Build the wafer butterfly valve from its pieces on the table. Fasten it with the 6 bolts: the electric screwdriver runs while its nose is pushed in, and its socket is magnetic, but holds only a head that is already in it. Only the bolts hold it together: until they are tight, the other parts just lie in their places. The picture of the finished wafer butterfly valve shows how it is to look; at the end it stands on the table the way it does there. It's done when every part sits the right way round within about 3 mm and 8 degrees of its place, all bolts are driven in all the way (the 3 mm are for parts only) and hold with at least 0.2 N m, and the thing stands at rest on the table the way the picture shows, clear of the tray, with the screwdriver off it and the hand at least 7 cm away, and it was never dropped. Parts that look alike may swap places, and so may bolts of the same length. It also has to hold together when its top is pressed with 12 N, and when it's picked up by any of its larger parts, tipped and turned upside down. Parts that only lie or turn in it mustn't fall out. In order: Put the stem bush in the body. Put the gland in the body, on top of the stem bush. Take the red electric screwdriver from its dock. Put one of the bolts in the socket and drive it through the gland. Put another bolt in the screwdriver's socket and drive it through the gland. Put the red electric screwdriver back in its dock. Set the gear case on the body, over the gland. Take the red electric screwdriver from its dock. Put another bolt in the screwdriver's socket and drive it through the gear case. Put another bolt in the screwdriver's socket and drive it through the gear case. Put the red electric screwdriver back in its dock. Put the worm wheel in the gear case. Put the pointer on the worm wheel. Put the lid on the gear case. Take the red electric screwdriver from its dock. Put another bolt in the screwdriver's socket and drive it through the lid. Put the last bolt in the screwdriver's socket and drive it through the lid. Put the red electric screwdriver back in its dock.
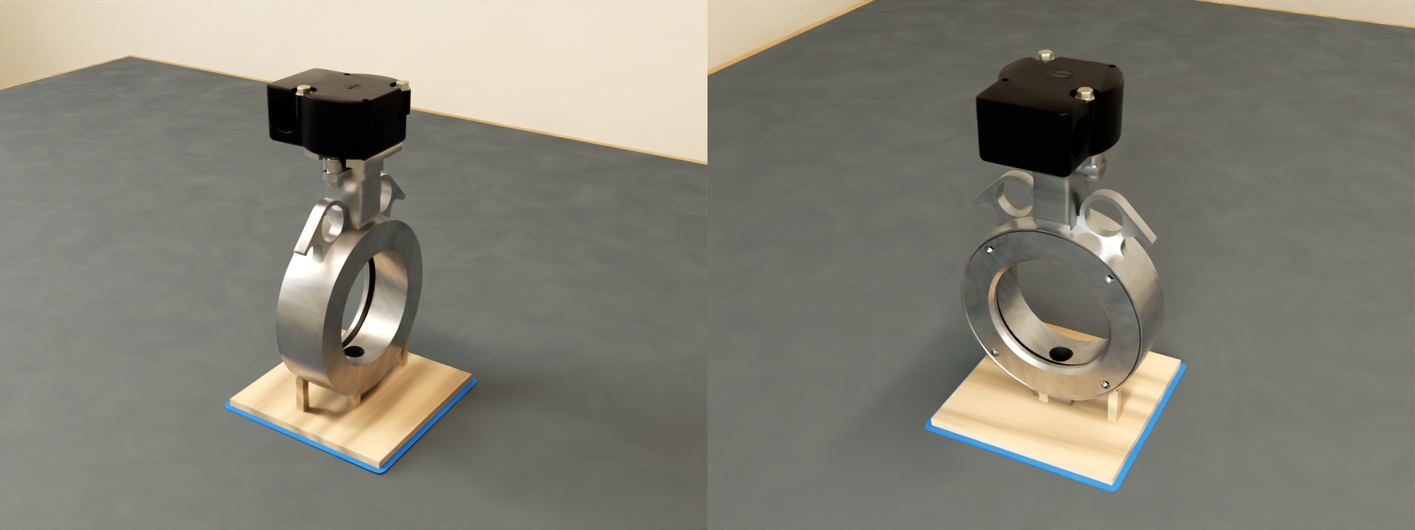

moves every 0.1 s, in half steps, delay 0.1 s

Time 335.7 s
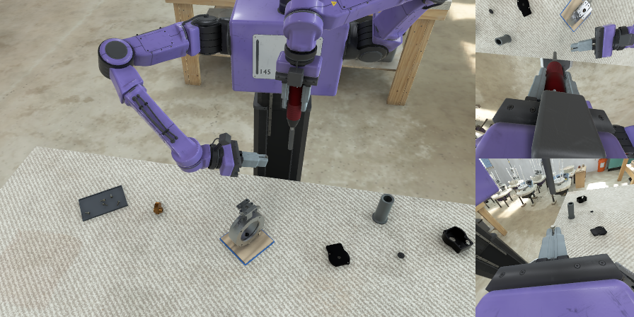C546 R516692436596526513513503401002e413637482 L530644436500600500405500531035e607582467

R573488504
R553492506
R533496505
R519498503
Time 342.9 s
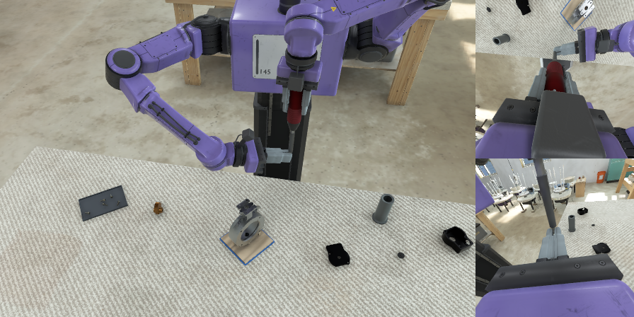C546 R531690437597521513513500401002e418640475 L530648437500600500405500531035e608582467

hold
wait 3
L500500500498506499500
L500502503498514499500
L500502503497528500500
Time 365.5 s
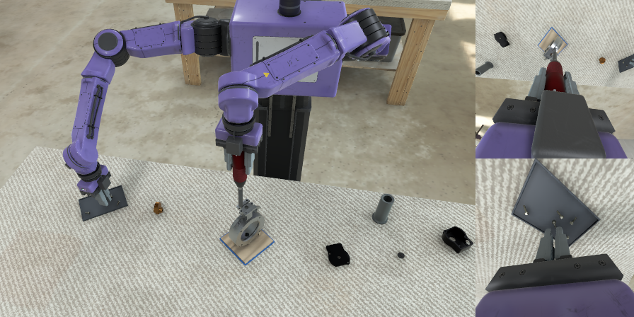C546 R384745445506600498532500595009e401645513 L495667406499600499405500531035e566606451

hold
L502498501
L502504501
L502508504
L502512504
L502512504
hold
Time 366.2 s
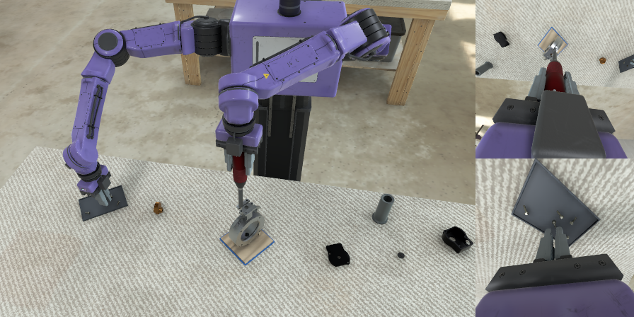C546 R384745445506600498532500595009e401645513 L495668406499600499405500531035e566606451

hold
hold
hold
hold
hold
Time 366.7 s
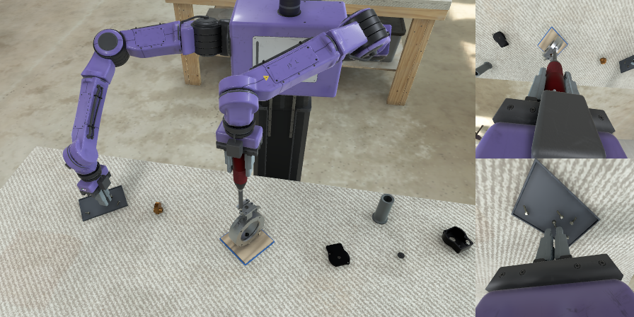C546 R384745445506600498532500595009e401645513 L495669406499600499405500531035e567606451

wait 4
L502498501
L503500500
L503502500
L503504500
L500504500
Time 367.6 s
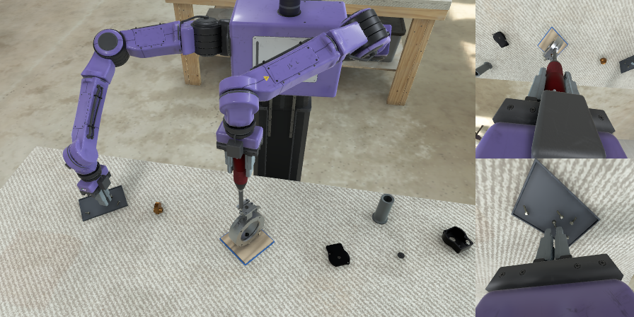C546 R384745445506600498532500595009e401645513 L496669406499600499405500531035e567606451

L500504500
L499504502
L500504500
L500504500
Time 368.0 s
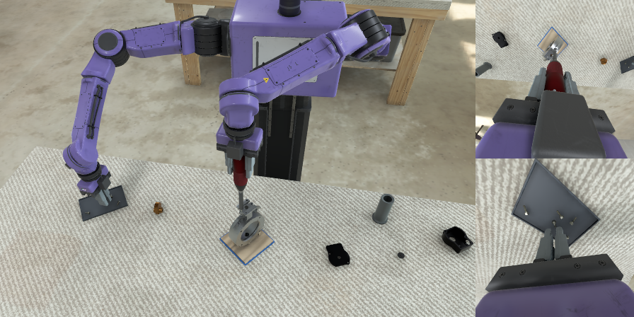C546 R384745445506600498532500595009e401645513 L495670406499600499405500531035e567607451

L500504500
L502504501
L502504501
hold
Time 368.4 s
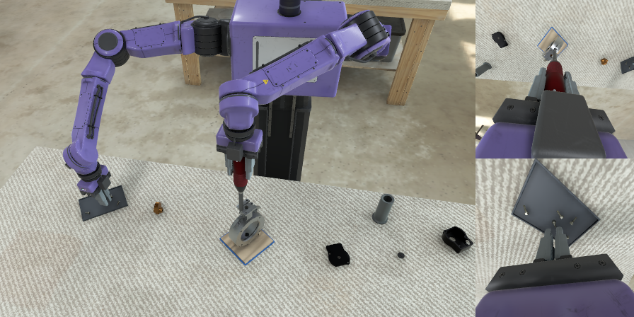C546 R384745445506600498532500595009e401645513 L495672406500600499405500531035e566607450

L502500501
L502502501
hold
L500504500
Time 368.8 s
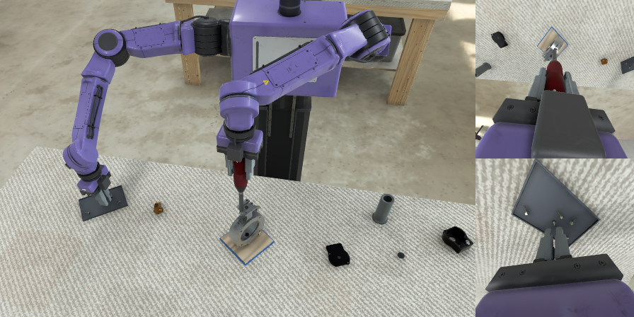C546 R384745445506600498532500595009e401645513 L495672406499600499405500531035e567607450

L500506500
L500498500
hold
hold
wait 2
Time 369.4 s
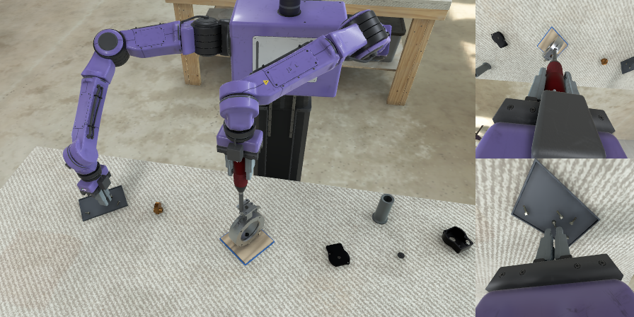C546 R384745445506600498532500595009e401645513 L495672406499600499405500531035e567607450

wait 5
L501500498
L501504498
L501508498
L500510500
L500510500498500499500
L500510500
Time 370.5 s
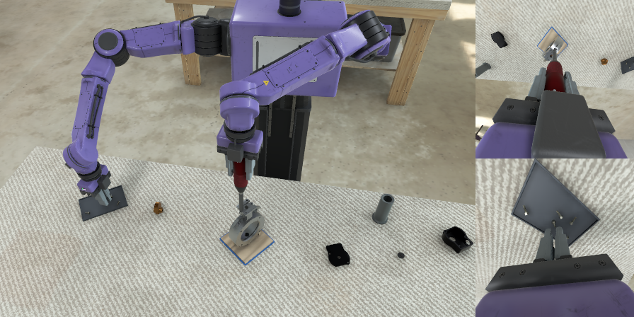C546 R384745445506600498532500595009e401645513 L496672406499600499405500531035e567607450

hold
L501510498
hold
hold
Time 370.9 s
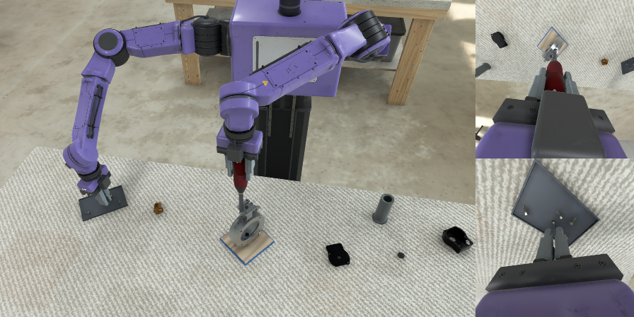C546 R384745445506600498532500595009e401645513 L495673406500600498405500531035e566607450

L501510498
hold
hold
L501510498
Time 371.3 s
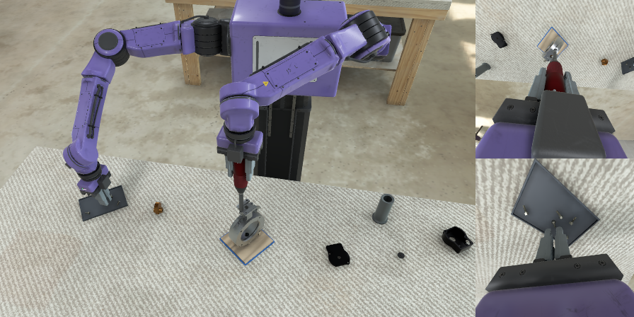C546 R384745445506600498532500595009e401645513 L496673406499600499405500531035e566607450

hold
L501510498
hold
hold
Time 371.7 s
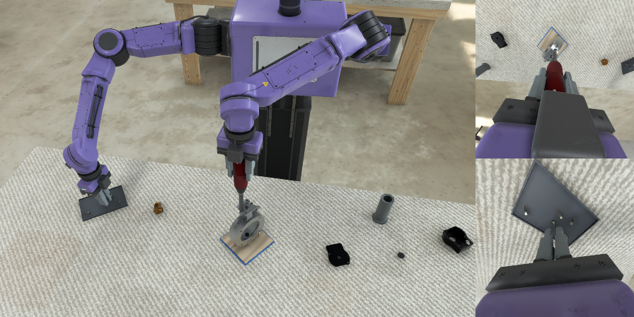C546 R384745445506600498532500595009e401645513 L496673406499600498405500531035e566607450

hold
hold
hold
L501508498
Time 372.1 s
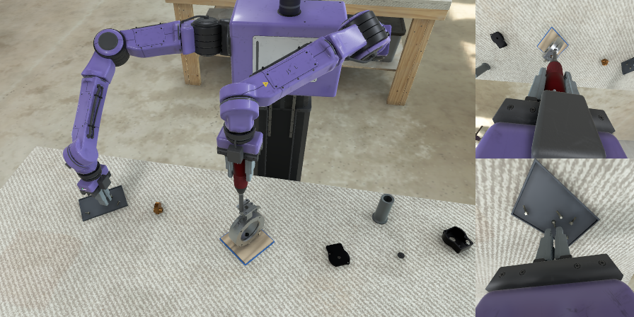C546 R384745445506600498532500595009e401645513 L495674406499600498405500531035e566607450

hold
Le457468547
hold
hold
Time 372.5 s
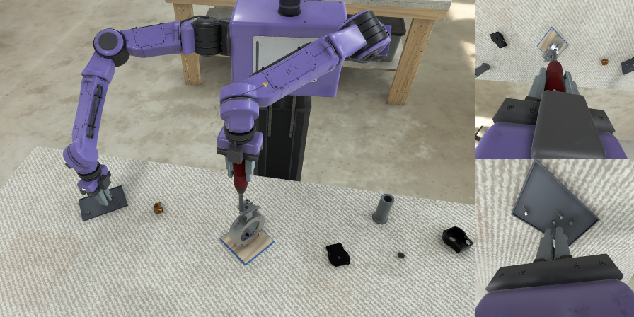C546 R384745445506600498532500595009e401645513 L496674406499600499405500531035e566607451

hold
L500508500
L501510498
hold
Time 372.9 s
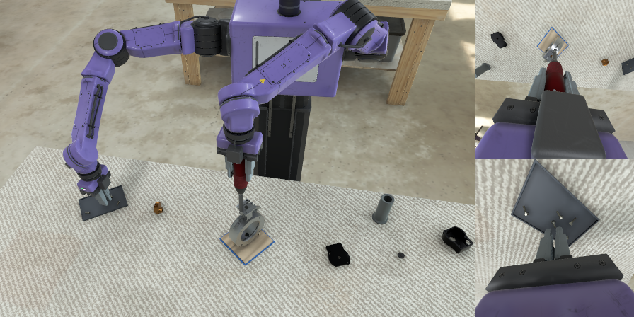C546 R384745445506600498532500595009e401645513 L495674406500600498405500531035e561603456

L501510498
hold
hold
L501510498
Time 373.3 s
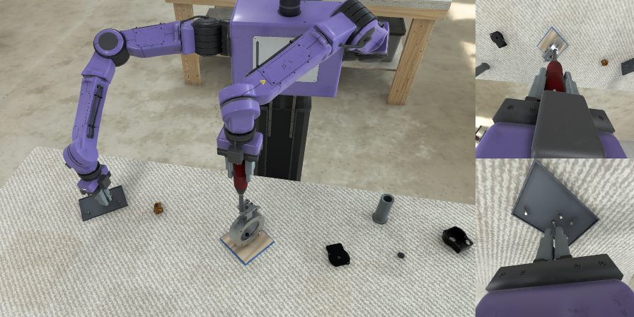C546 R384745445506600498532500595009e401645513 L495674406499600498405500530035e561603456

hold
L501512498
hold
hold
hold
hold
hold
L501510498
hold
L501512498
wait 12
L501510498
L501508498
L501504498e506504492
L501498498
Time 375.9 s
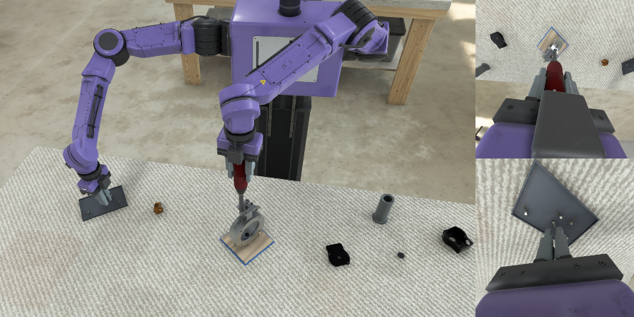C546 R384745445506600498532500595009e401645513 L496674406499600498405500531035e561603456

L501488498
L501478498
L501470498
L501460498
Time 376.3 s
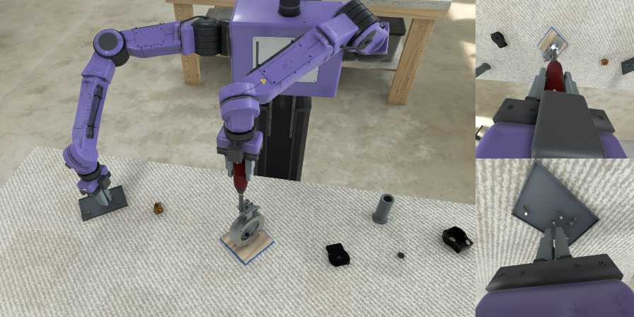C546 R384745445506600498532500595009e401645513 L495673406499600499405500531035e562603455

L502458501
L502466504
L500476503
hold
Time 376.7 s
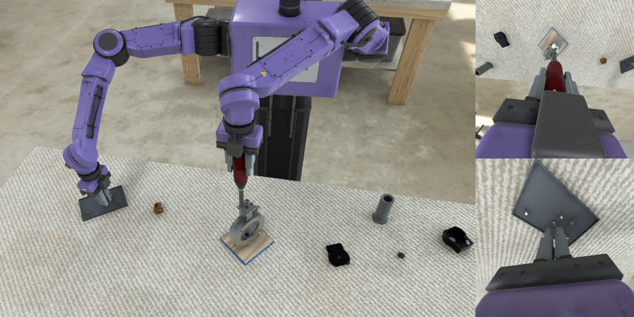C546 R384745445506600498532500595009e401645513 L496668406500600498405500531035e562602456

L500494500
hold
hold
hold
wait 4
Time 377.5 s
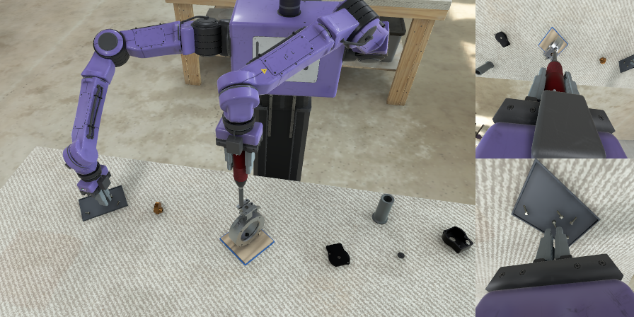C546 R384745445506600498532500595009e401645513 L495667406500600498405500531035e562602457

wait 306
R502502501500498500500
R502504501500496500500
R500510503500494500500
R500514503500490500500
R500520506500490500500
R502522504499488502500
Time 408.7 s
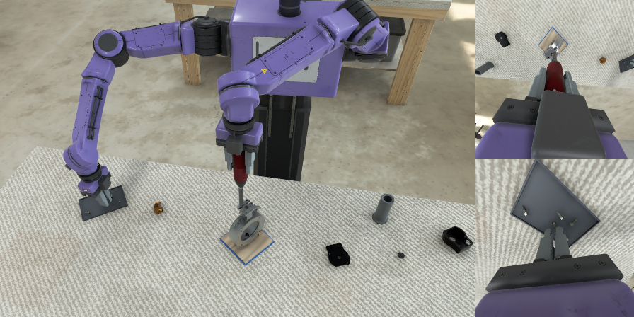C546 R384746445506600499530500595009e401645513 L495667406500600498405500531035e562602457

R500522503
R502520501
R500514500
R503510500500498500500
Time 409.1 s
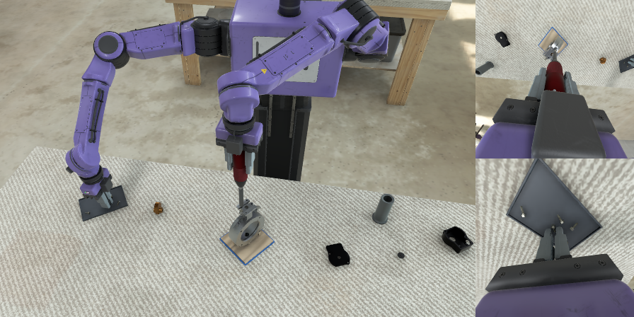C546 R384750445506600499525500597009e401646511 L495667406500600498405500531035e562602457

hold
R502502501
hold
R502500501500500500491
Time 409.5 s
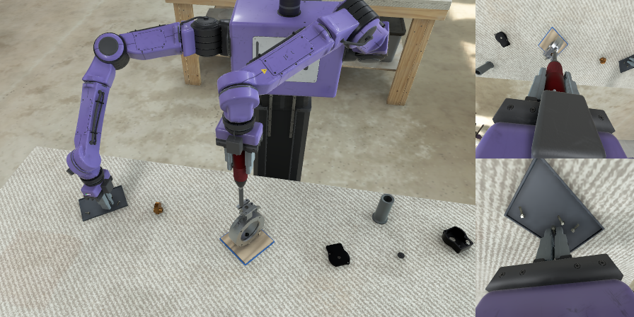C546 R384751445506600499525500597009e401646510 L495667406500600498405500531035e562602457

hold
hold
hold
R500500500
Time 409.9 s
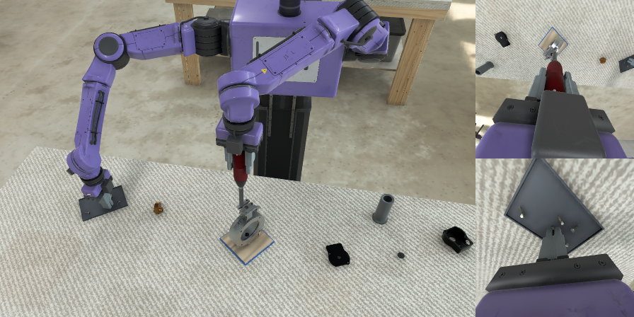C546 R384751445506600499525500597002e401646510 L496667406500600498405500531035e562602457

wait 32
R500498500 L502496501
R500492500 L508492506
R502482501 L517486514e523480501
R504464501500502500500 L533474529
R510446501501504498500 L550462543
